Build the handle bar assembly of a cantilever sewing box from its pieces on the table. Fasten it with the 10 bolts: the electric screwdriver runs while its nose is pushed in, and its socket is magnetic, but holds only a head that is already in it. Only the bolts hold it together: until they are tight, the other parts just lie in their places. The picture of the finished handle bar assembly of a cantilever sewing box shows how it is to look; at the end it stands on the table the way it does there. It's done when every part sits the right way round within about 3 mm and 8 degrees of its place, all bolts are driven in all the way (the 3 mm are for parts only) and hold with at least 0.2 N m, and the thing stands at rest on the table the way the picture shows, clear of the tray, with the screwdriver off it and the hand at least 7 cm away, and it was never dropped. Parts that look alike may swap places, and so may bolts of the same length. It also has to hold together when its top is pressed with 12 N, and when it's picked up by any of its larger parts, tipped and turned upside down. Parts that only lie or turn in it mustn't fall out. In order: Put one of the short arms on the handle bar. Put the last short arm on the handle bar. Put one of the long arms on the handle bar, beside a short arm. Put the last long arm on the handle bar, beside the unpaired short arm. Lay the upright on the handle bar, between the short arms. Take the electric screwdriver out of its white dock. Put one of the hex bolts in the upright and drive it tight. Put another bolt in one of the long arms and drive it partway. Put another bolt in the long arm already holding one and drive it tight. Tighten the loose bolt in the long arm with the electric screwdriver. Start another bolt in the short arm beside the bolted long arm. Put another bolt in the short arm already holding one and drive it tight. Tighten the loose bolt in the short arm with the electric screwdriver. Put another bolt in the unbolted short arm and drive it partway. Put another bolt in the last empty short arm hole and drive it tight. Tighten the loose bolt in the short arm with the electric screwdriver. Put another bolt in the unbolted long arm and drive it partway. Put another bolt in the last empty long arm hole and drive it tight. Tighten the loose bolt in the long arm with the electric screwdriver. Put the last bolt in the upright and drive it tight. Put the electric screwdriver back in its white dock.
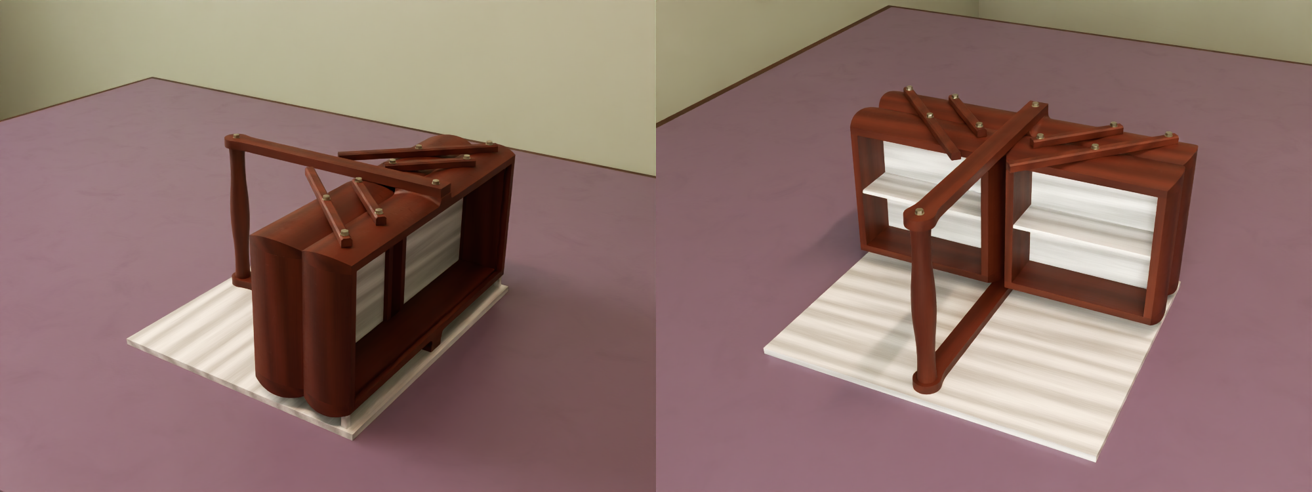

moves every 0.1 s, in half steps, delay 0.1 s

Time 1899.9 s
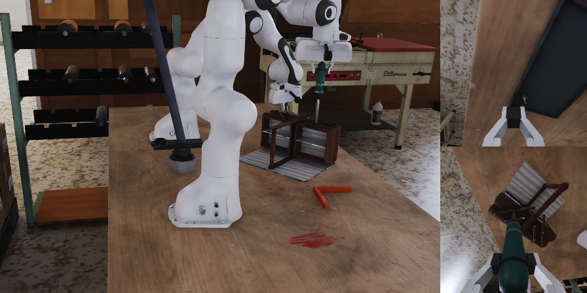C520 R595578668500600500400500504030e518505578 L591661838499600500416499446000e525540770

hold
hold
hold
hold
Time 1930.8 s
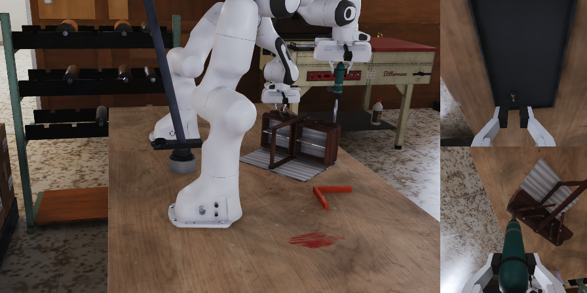C520 R613578670500600500400500504030e531510584 L584661836499600500401499487015e523536769

L500500502
hold
hold
L500500500
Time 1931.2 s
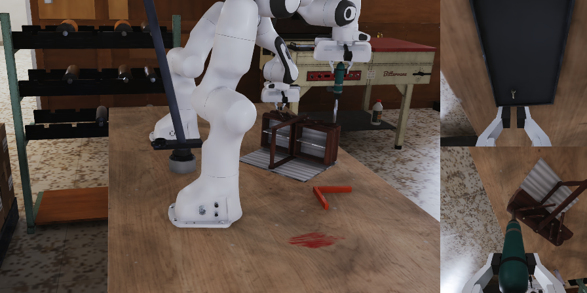C520 R613578670500600500400500504030e531510584 L583661837500600500401500488008e523536770

hold
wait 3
Le506502493
hold
hold
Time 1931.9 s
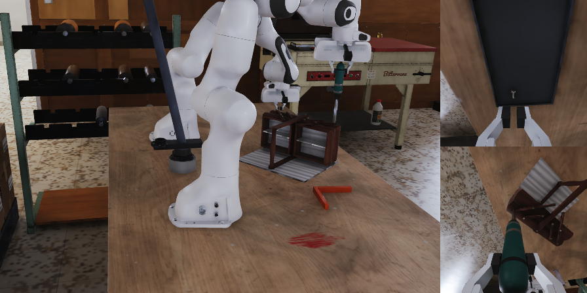C520 R613578670500600500400500504030e531510584 L583660837500600500401500487008e523536769

hold
hold
hold
hold
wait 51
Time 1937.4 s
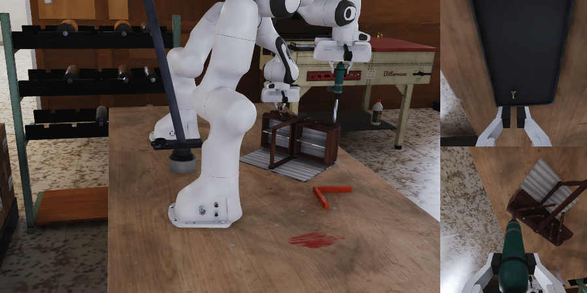C520 R613578670500600500400500504030e531510584 L583661837500600500401500487008e523536769

hold
L500502500500496500500
L500510502500490500500
L500516502500488500500
L500516500500492500500
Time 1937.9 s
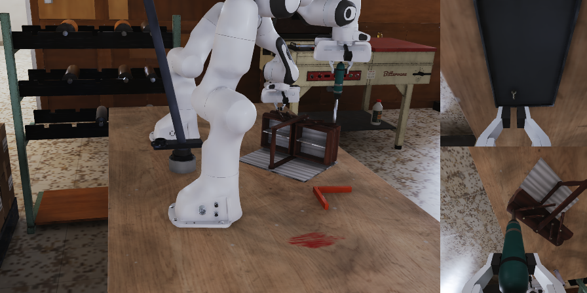C520 R613578670500600500400500504030e531510584 L583662837500600500401500483008e524536769

L500512500
L500510500
L500508500
L502506500
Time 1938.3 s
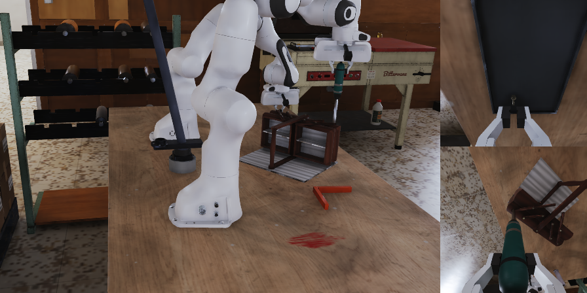C520 R613578670500600500400500504030e531510584 L583664837500600500402500481008e525538769

L500504500
L500504500
L500506500
hold
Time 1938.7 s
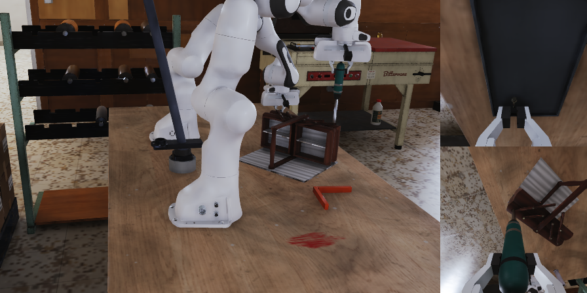C520 R613578670500600500400500504030e531510584 L584665837500600500402500481008e525539770

L498506501
hold
L500504500
hold
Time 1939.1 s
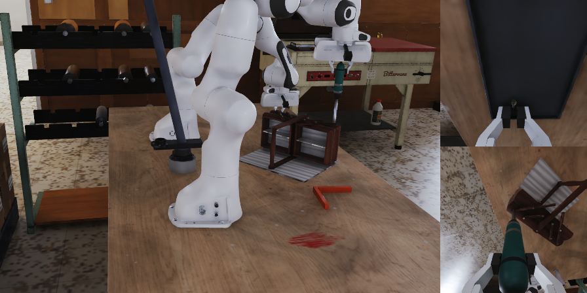C520 R613578670500600500400500504030e531510584 L583666837500600500402500481008e526540770

L500502500
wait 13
L500500500500500500503
L500500500500500500503
L500500500500500500503
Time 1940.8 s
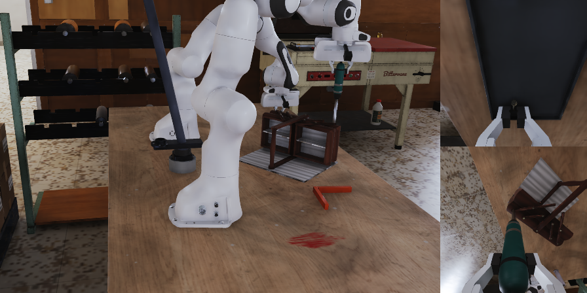C520 R613578670500600500400500504030e531510584 L583666837500600500402500481008e526540770

L500500500500500500496
hold
hold
L500500498
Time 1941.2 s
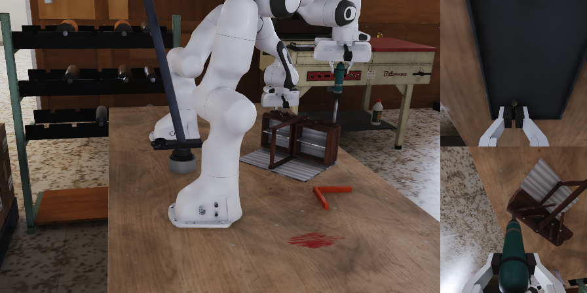C520 R613578670500600500400500504030e531510584 L583666837500600500402500481004e526540770

L501500496
L501500494
hold
L500502498500500502495
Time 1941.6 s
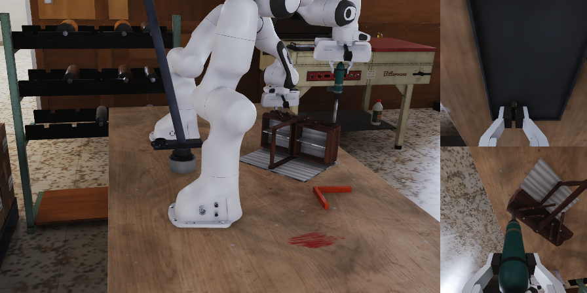C520 R613578670500600500400500504030e531510584 L584666836500600500402500481004e526540770

hold
L500500500500500500500
hold
L500500500
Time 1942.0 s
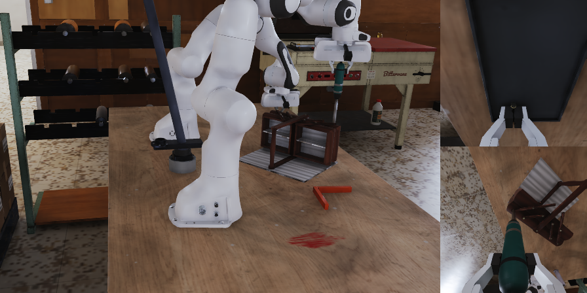C520 R613578670500600500400500504030e531510584 L584667836500600500402500481002e526540770

hold
hold
hold
hold
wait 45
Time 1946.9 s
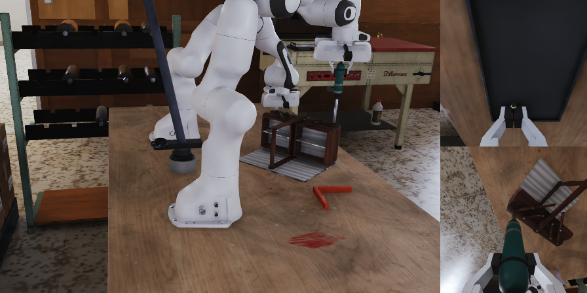C520 R613578670500600500400500504030e531510584 L584667836500600500402500481001e526540770

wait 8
R500504498 L500492500
R499494498 L498482500
R493474496 L498462493
R483456496 L496450483
R453440488 L493446455496500499500
